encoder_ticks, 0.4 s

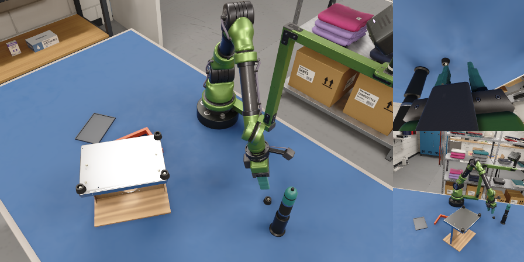R joints -54 22 2 119 14 43 76, 161 349 65, -18 23 -96, -78 -62 0, 42. Camera 737 625 913, -49 -49 -72, -72 70 1
1430,2295,2072,3397,2209,2542,2917,42

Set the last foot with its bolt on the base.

1355,2381,2081,3264,1928,2618,3086,42
